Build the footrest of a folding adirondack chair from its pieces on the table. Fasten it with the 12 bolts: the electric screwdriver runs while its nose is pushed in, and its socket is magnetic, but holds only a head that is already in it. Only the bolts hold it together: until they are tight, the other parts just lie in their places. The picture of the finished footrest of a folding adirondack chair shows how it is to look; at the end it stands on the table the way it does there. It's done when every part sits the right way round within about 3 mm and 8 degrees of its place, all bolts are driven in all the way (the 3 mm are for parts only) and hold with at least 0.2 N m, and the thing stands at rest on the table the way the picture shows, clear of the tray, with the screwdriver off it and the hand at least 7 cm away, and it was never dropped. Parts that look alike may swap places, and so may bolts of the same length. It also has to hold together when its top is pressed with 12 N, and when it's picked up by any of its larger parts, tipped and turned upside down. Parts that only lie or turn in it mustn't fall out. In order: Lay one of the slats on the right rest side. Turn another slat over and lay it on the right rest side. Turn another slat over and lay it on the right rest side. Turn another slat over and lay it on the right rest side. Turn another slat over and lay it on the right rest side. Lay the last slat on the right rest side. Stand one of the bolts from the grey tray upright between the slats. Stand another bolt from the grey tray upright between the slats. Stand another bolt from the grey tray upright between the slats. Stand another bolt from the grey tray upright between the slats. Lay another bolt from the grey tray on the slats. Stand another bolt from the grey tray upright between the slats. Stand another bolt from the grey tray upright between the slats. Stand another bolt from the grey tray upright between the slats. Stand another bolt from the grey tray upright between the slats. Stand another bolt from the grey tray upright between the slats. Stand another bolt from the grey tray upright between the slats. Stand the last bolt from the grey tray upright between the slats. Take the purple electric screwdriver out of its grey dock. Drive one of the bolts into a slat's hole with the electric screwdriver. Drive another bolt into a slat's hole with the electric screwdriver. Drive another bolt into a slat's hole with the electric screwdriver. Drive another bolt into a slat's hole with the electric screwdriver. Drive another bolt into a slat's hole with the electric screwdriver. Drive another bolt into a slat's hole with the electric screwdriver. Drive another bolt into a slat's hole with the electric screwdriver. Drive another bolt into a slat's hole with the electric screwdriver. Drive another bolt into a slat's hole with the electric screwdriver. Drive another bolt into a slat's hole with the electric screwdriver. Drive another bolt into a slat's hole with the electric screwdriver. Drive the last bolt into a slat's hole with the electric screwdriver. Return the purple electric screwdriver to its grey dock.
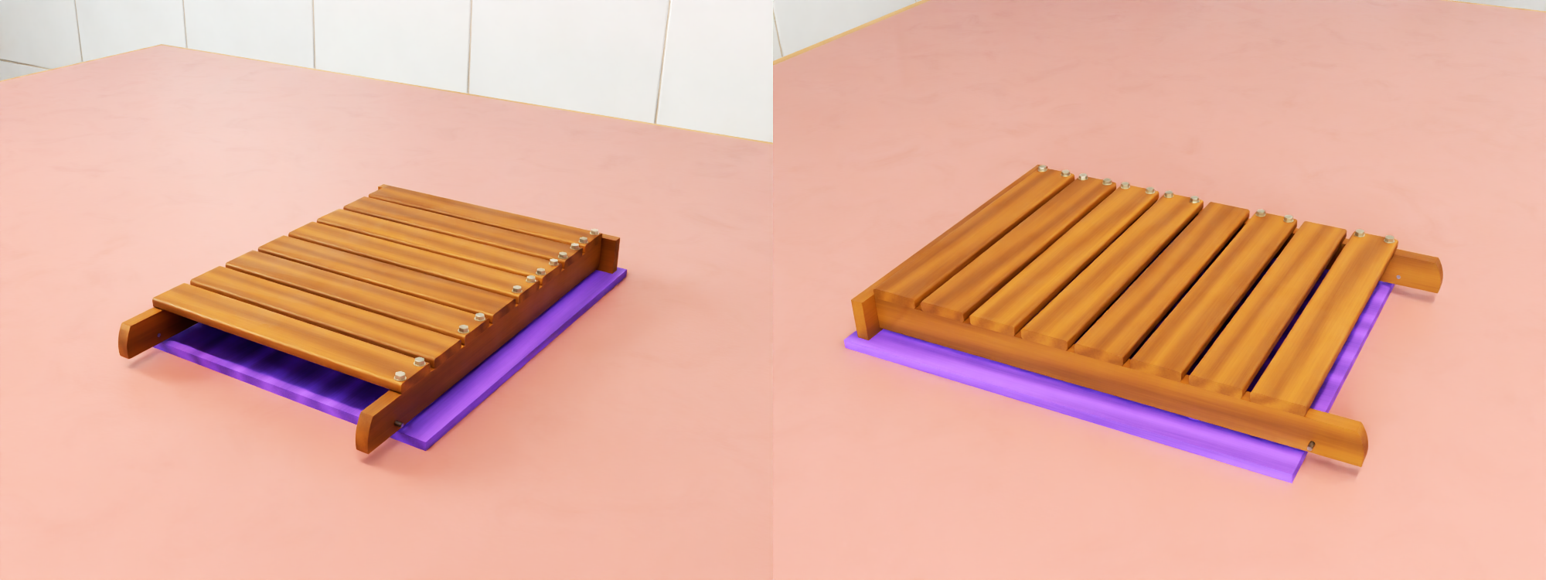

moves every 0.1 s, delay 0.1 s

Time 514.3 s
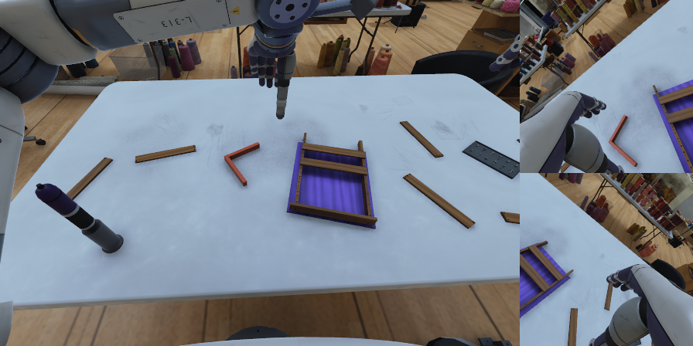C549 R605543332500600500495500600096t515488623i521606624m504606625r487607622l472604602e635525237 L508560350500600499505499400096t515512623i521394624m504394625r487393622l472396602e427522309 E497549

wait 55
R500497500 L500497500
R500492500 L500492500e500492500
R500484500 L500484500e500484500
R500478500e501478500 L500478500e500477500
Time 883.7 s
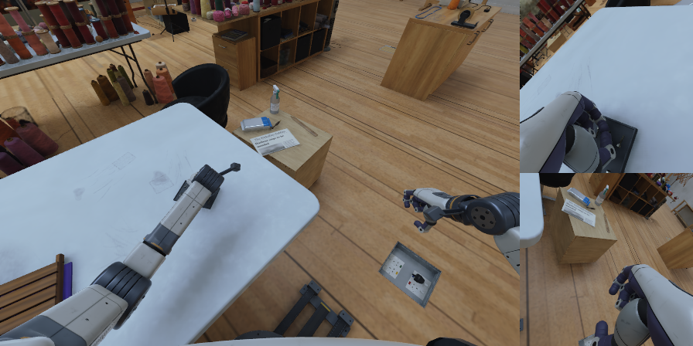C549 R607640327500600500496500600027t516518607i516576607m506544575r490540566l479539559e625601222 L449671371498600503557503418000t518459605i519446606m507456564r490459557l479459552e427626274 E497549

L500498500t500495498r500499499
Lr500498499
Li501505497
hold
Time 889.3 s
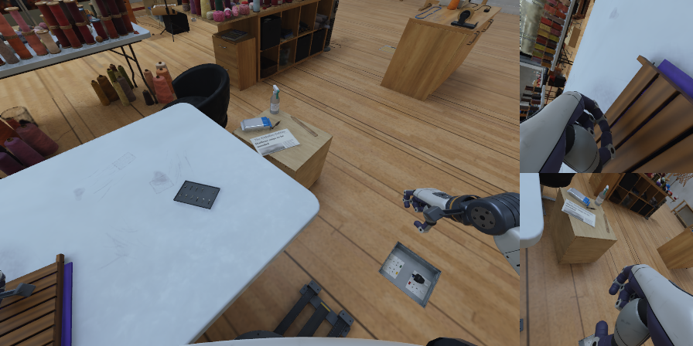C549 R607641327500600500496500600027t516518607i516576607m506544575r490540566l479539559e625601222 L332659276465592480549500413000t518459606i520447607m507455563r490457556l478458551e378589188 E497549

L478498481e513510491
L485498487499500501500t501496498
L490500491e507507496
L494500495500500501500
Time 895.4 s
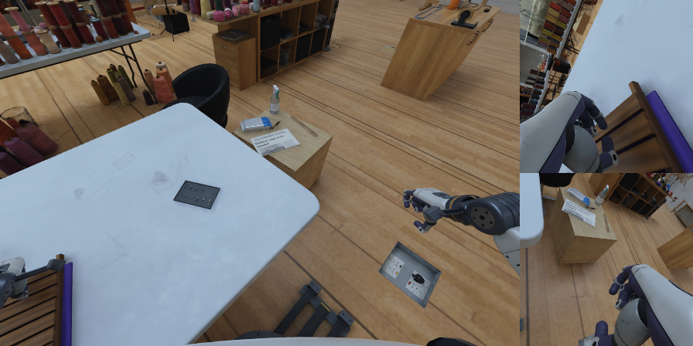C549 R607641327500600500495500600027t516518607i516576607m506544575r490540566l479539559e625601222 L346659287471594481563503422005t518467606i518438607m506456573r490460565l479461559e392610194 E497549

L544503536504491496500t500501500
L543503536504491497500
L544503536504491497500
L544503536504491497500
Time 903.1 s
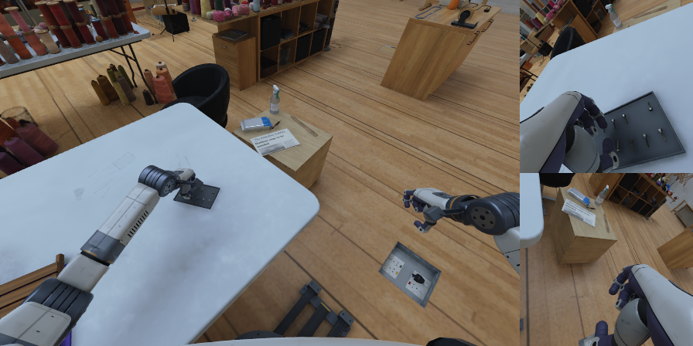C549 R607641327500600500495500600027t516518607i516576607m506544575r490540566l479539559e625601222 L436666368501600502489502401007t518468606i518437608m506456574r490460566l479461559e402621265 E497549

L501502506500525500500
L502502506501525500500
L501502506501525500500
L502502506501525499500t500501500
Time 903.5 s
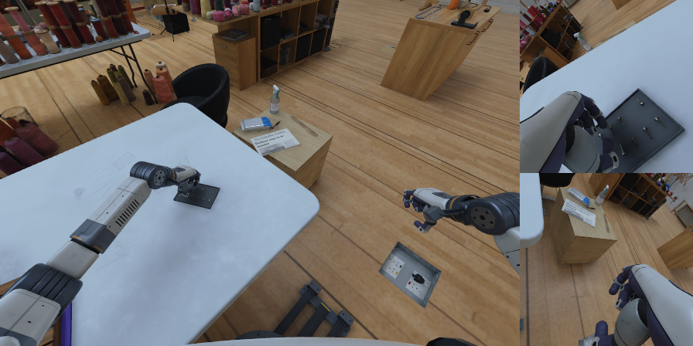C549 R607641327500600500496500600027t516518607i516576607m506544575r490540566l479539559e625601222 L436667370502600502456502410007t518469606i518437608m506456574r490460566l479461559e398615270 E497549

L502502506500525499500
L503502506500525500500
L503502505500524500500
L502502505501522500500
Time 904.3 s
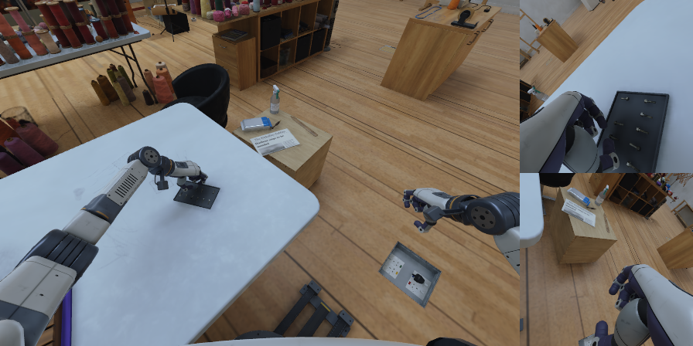C549 R607641327500600500495500600027t516518607i516576607m506544575r490540566l479539559e625601222 L438668374504600502413504450008t518469606i518437608m506456574r490460566l479461559e404608285 E497549

L500511500
L500509500
L500507500
L500504500t500499500i500501500
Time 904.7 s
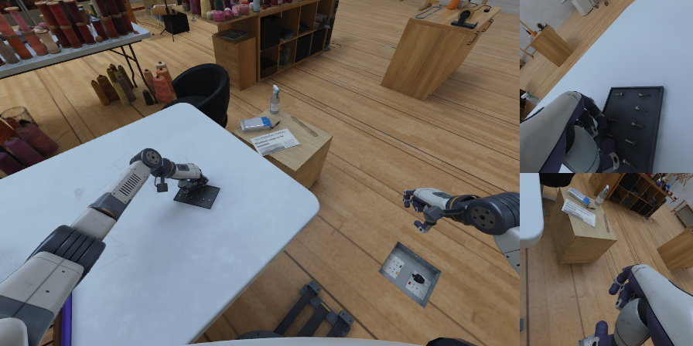C549 R607640327500600500495500600027t516518607i516576607m506544575r490540566l479539559e625601222 L438672374504600502412504453008t518469606i518437608m506456574r490460566l479461559e406608286 E497549

L500502500t500497499i500503499m500500499r500500499
L500502500t501495498i501505497m500500497r500500497l500500498
Lt501494498i501506497l501500497
Lm500500497r500500497
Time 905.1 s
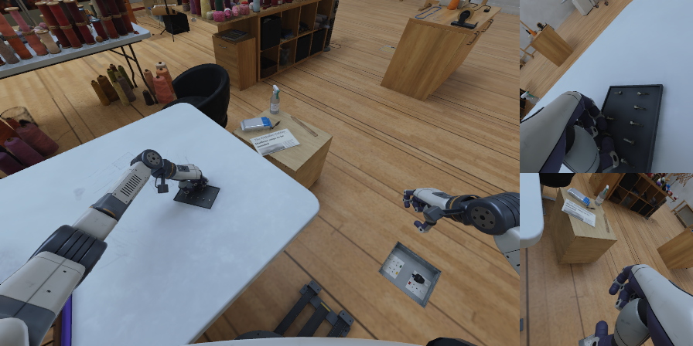C549 R607641327500600500495500600027t516518607i516576607m506544575r490540566l479539559e625601222 L438673374504600502412504453002t518466605i519441606m506456572r490460564l479461558e407609286 E497549

L500501500t500497500i500503500m500500497r500500497l501499497
Lt500498500i500502500m500500497r500500497
L500501500t500498500i500502500m500500497r500500497l500500498
Lt500497500i500503500m500500497r500500497l500500498
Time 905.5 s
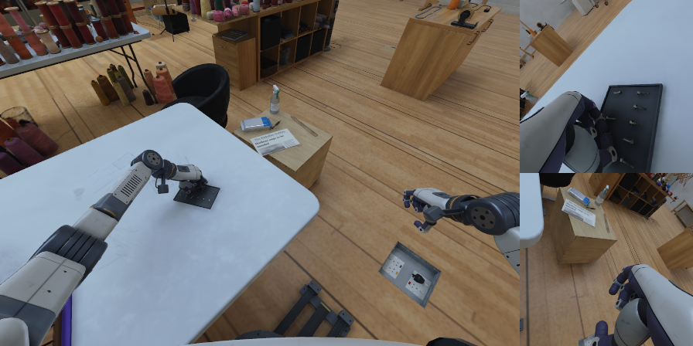C549 R607641327500600500496500600027t516518607i516576607m506544575r490540566l479539559e625601222 L438674374504600502412504453000t518462604i519445605m506456569r490460561l480460555e407609286 E497549

Lm500500497l500500498
L500500500t500497500i500503500m500500497r500499498l500499498
L500498500t500497499m500500497
L500495500t500496499i501504499m500499498r500499499l500499499
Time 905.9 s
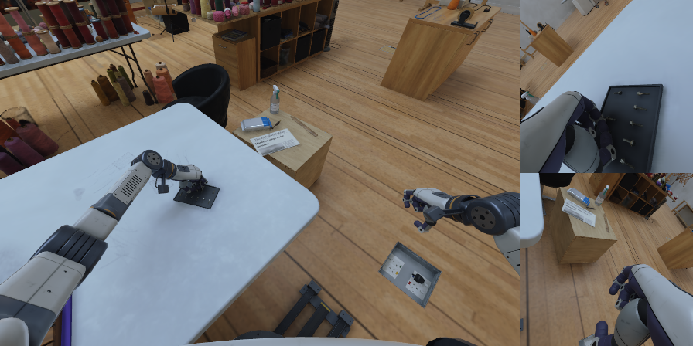C549 R607641327500600500495500600027t516518607i516576607m506544575r490540566l479539559e625601223 L438673374504600502412504453000t518460604i519446606m506456565r490460558l479460552e407609286 E497549

L500492500r499499499
L500490499i501504498
L500492500t500495498i500505498r499499499l500499499
L499495500r500499499
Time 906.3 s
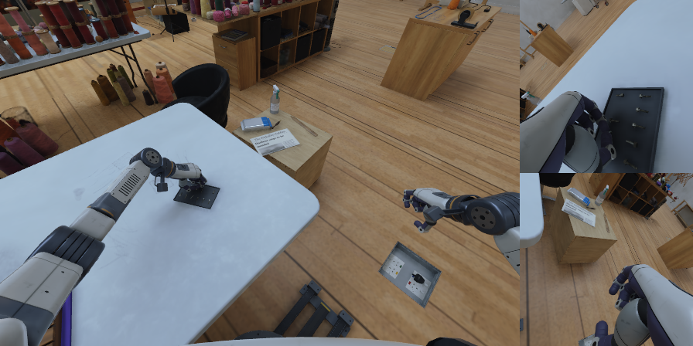C549 R607641327500600500496500600027t516518607i516576607m506544575r490540566l479539559e625601222 L438671374504600502412504453000t518460605i520447607m506455563r490459557l479459552e406608286 E497549

Li501505497
Lr500499499
hold
hold
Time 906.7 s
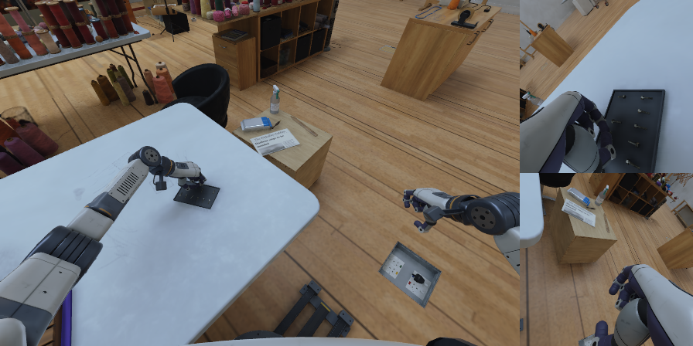C549 R607641327500600500495500600027t516518607i516576607m506544575r490540566l479539559e625601222 L438670374504600502412504453000t518460606i519447607m506455563r490458556l478458551e405608285 E497549

hold
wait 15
L500495500
L500487500
L497481498500499501500
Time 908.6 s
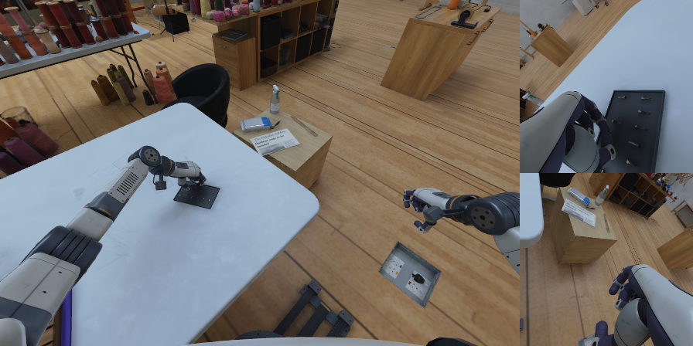C549 R607641327500600500495500600027t516518607i516576607m506544575r490540566l479539559e625601222 L438667374504600502412504453000t518460606i519447607m506455563r490457556l478458551e404608285 E497549

L492479493500496501500t501495498
L483484483500493502500
L471491471501488503500
L463497464501485505500
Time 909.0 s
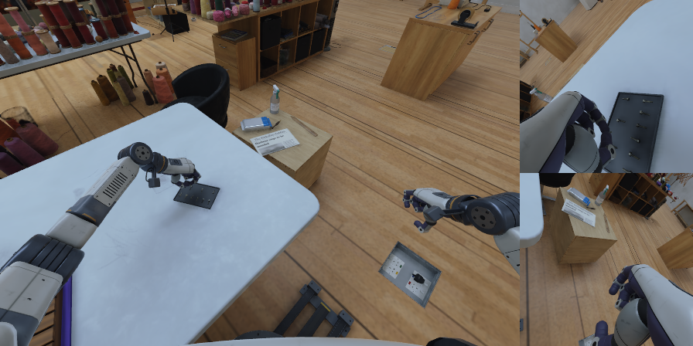C549 R607641327500600500495500600027t516518607i516576607m506544575r490540566l479539559e624601222 L433661370501600502415502448000t518459606i519447607m506455563r490457556l478458551e398607281 E497549

L461498461501484505500
L462499462501484505500e463489453
L462500463501484505500
L461501463501484505500
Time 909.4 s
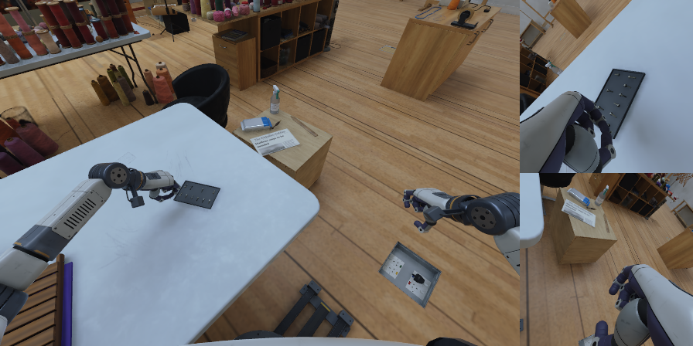C549 R607641327500600500495500600027t516518607i516576607m506544575r490540566l479539559e625601222 L416661353492600503430497428000t518459606i519447607m506455563r490457556l478458551e380605258 E497549

L460501461501483505500
L460500461501483505500
L461499461501484505500
L462499462501484505500i501506496
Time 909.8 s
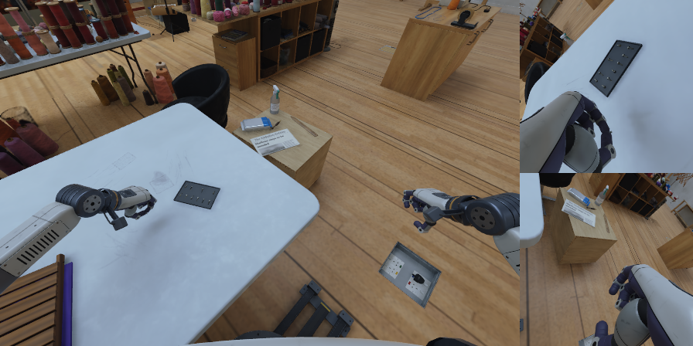C549 R607641327500600500495500600027t516518607i516576607m506544575r490540566l479539559e625601222 L400661338485599502449494414000t518459606i519447607m506455563r490457556l478458551e369596240 E497549

L461499462500484505500
L462499462500483505500
L461498461501483505500
L465498465501485505500
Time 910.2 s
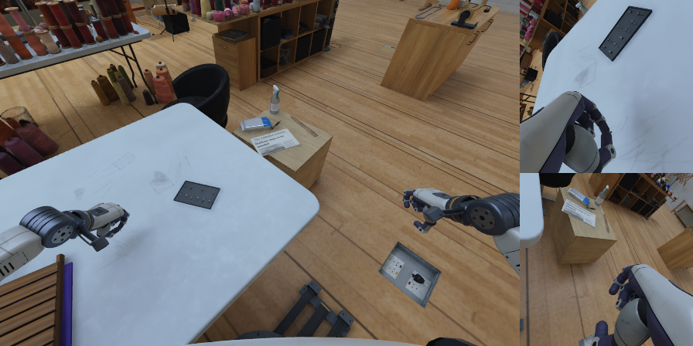C549 R607641327500600500495500600027t516518607i516576607m506544575r490540566l479539559e625601222 L386661324479598499467492406000t518459606i519447607m506455563r490457556l478458551e363585230 E497549

L471499473501488504500
L477501480500491503500e493468498
L478501482500491503500e495475497
L477500480500491503500e500492484
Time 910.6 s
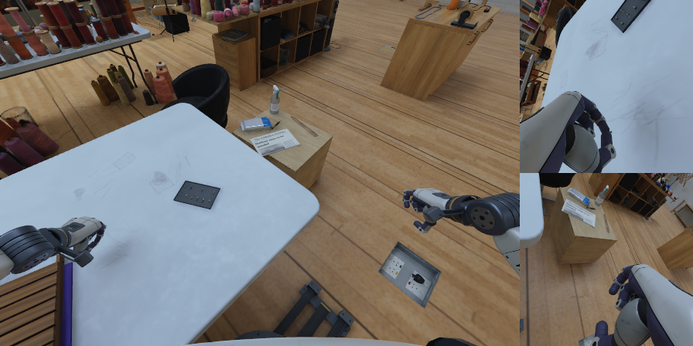C549 R607641327500600500496500600027t516518607i516576607m506544575r490540566l479539559e625601222 L375660314474597497483492402000t518459606i519447607m506455563r490457556l478458551e359570225 E497549

L475501475500489503500
L470500471500488504500e513525453
L465499468501487505500e522535446
L463499465501485505500e530542444
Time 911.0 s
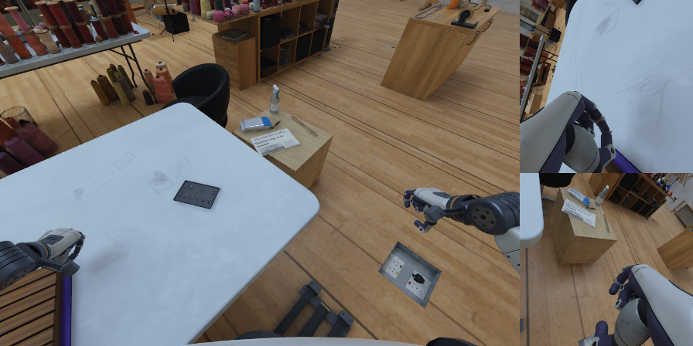C549 R607640327500600500495500600027t516518607i516576607m506544575r490540566l479539559e625601222 L362660303470595493501493400000t518459606i519447607m506455563r490457556l478458551e363575208 E497549

L462499462501484506500e534540449
L461499462501483506500e536538457
L461498462501484506500
L460499464501484505500e528523474
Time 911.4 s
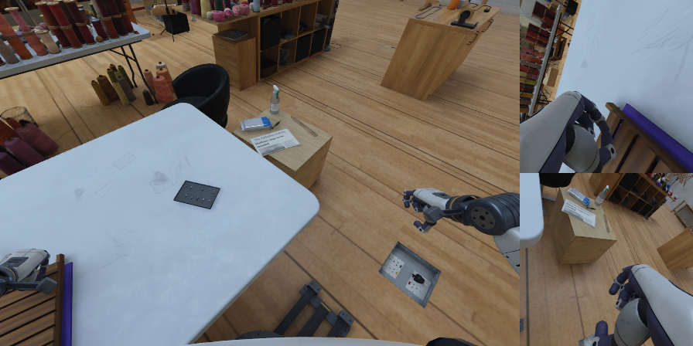C549 R607641327500600500496500600027t516518607i516576607m506544575r490540566l479539559e625601222 L349659289466593488520495402000t518459606i519447607m506455563r490457556l478458551e373586194 E497549

L462499466500485505500e526523481
L466500470500485505500
L472500475500488504500
L478499481501491504500
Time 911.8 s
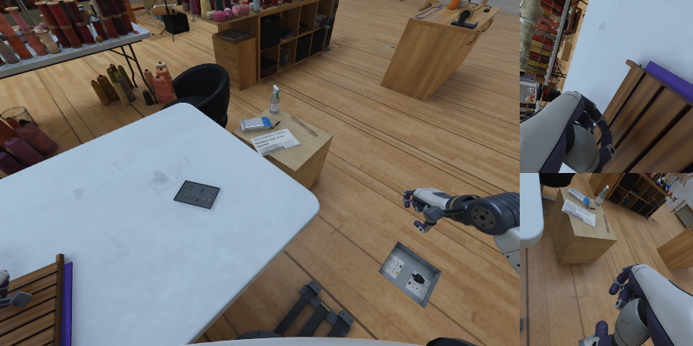C549 R607641327500600500496500600027t516518607i516576607m506544575r490540566l479539559e625601222 L333659275463591481542498409000t518459606i519447607m506455563r490457556l478458551e385595185 E497549

L485500486501494503500t500496498
L490500490500496502500
L494500494
L496499497500498501500
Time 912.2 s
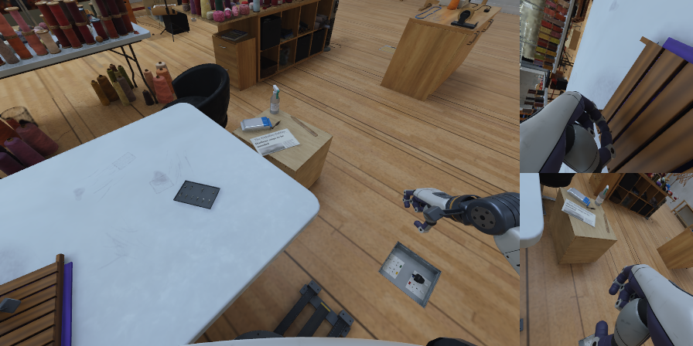C549 R607641327500600500496500600027t516518607i516576607m506544575r490540566l479539559e625601222 L329659271462590479547500412000t518459606i519447607m506455563r490457556l478458551e387596183 E497549

L498499499
hold
hold
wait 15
L499504499
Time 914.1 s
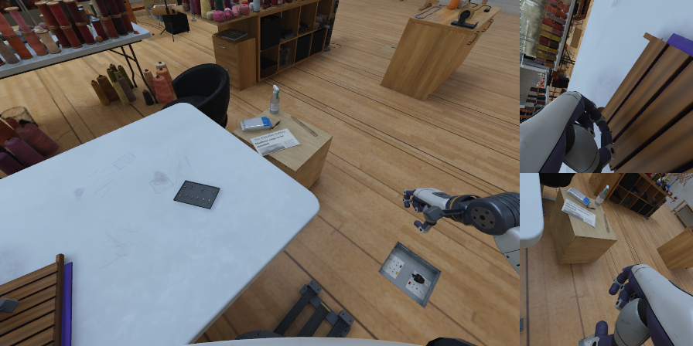C549 R607641327500600500495500600027t516518607i516576607m506544575r490540566l479539559e625601222 L328658270462590479548500412000t518459606i519447607m506455563r490457556l478458551e387597183 E497549

L498509498
L498512498
L500511500
L500508500
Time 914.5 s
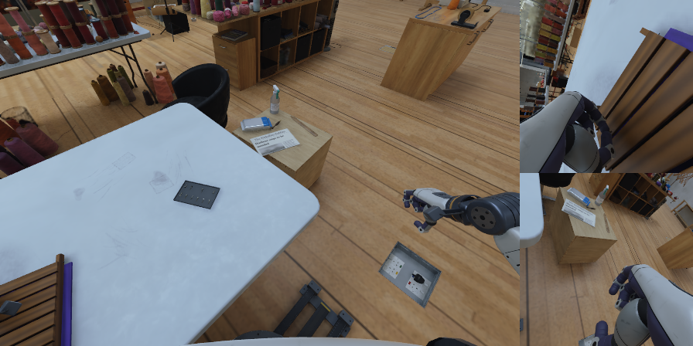C549 R607641327500600500495500600027t516518607i516576607m506544575r490540566l479539559e625601222 L327662269462590479548500412000t518459606i519447607m506455563r490457556l478458551e387598184 E497549

L500505500
hold
L500501500t500497499i501505497
Lt500499500i500502499
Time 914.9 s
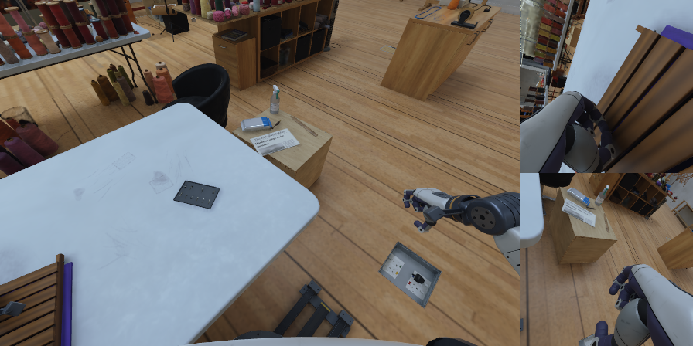C549 R607641327500600500495500600027t516518607i516576607m506544575r490540566l479539559e625601222 L327663270462590479548500412000t518459606i519447607m506455563r490457556l478458551e388599184 E497549

Lt500501500i500499500
Lt500503500i500497500
Lt500505501i499495500
Lt500506500i499493500m500502503r500500503l500501503
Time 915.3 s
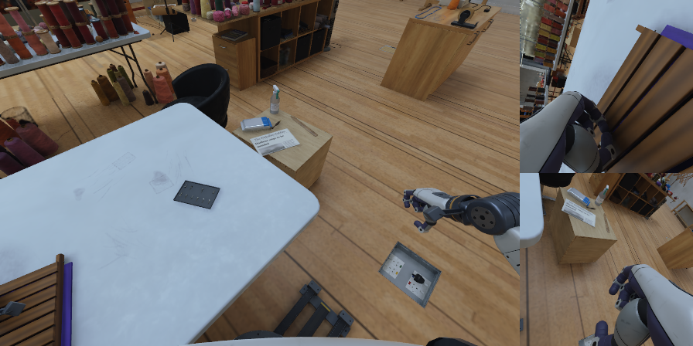C549 R607641327500600500495500600027t516518607i516576607m506544575r490540566l479539559e625601222 L327663270462590479548500412000t518462606i519444607m506455563r490457556l478458551e388599184 E497549

Lm500501507r500501503
Lt500503500m500502507r500502507l501502506
Lm500500506r500501504l500501504
Lt499501501m500500502r500500504l500500503
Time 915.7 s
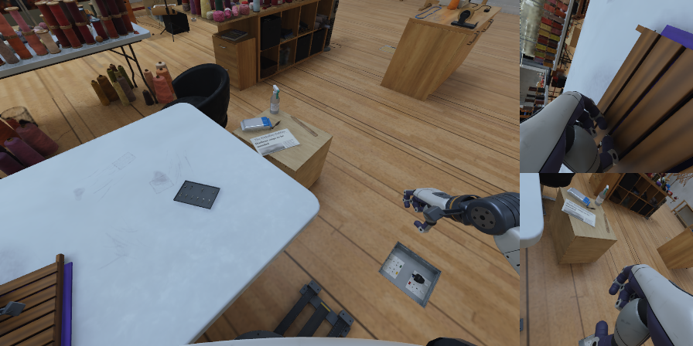C549 R607641327500600500495500600027t516518607i516576607m506544575r490540566l479539559e625601222 L327663270462590479548500412003t518466606i518439607m506457570r490459561l479460555e388599184 E497549

Lm500500502r500500502l500500502
Lm500500502r500500502
Lr500500502
Lm500499502r500500502l500500501
hold
Lr500501501l500501501
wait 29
E504500
E521500
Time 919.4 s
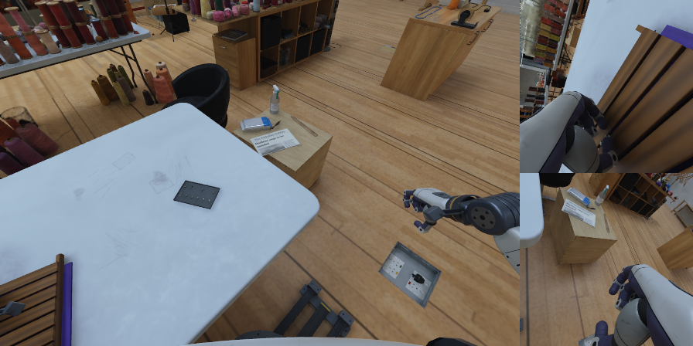C549 R607641327500600500496500600027t516518607i516576607m506544575r490540566l479539559e625601222 L327663270462590479548500412004t517467607i518439607m506457574r490460566l478461559e388599184 E497549

E544500
E560500
E554500
hold
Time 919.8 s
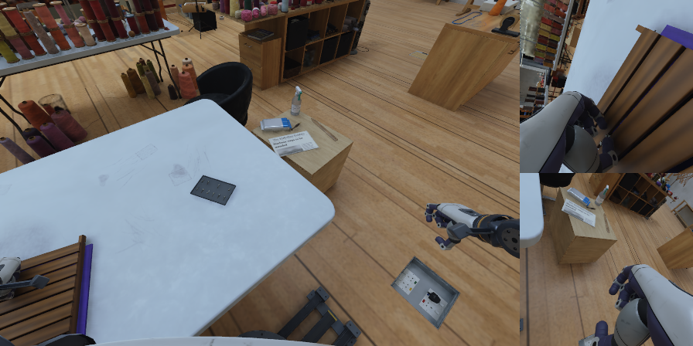C549 R619641311500600500509500600027t516518607i516576607m506544575r490540566l479539559e623601205 L334663293459590485536500407004t517467607i518439607m506457574r490460566l478461559e383599200 E505549

hold
hold
hold
hold
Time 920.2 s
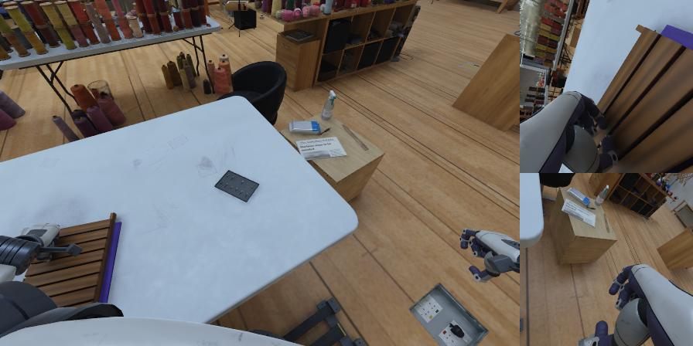C549 R628641296500600500521500598027t516518607i516576607m506544575r490540566l479539559e619601191 L343663312458590489524500403004t517467607i518439607m506457574r490460566l478461559e380599214 E512549

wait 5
Lt500503499i499498500
L500497500
L500493500t500502500
L504488502500500499500i500499500
L509486505500498499500
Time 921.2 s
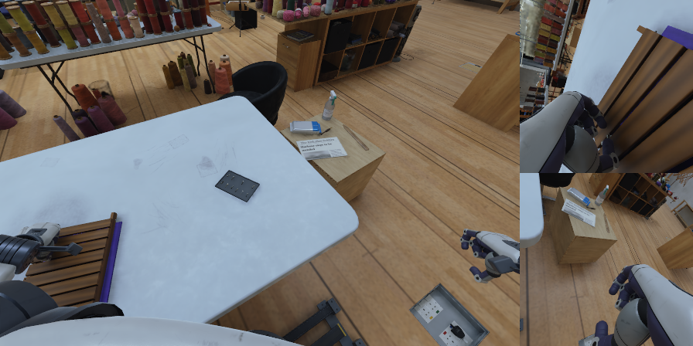C549 R628641296500600500521500598027t516518607i516576607m506544575r490540566l479539559e619601191 L343662312458590489524500403008t517469606i518437607m506456574r490460566l478461559e380598214 E512549

L523490510501496498500
L537496516502493497500
L547500520503492496500i500501500
L550501522504491496500t500499500e515529520
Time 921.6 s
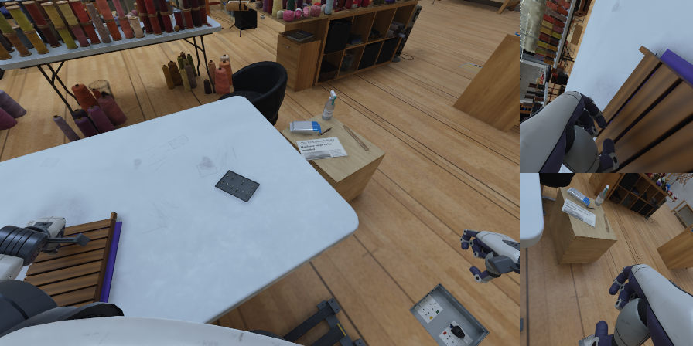C549 R628641296500600500521500598027t516518607i516576607m506544575r490540566l479539559e619601191 L354659316462592488531501405008t517469607i518436607m506456574r490460566l478461559e383605217 E512549

L550501523503491496500
L548502523503491496500
L549502524503491495500
L549503523503491495500
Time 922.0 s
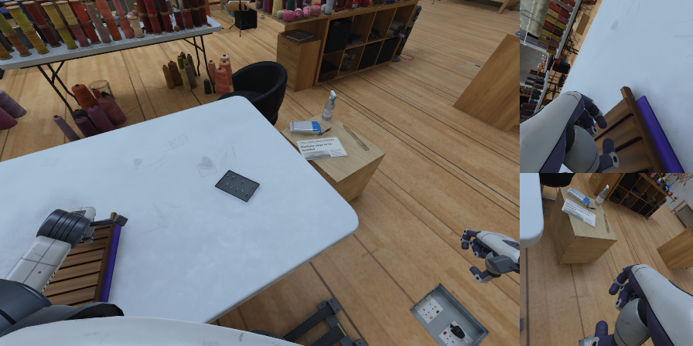C549 R628640296500600500521500598027t516518607i516576607m506544575r490540566l479539559e619601191 L374659325468594488542503409007t517469607i518437608m506456574r490460566l478461559e390616227 E512549

L552502523503491496500
L553501523503491496500i500501500
L553501522503491496500t500498499i500502499m500500499r500500499
L551501522503491495500t501496498i501504498m500500497r500500497l501499498e533521533
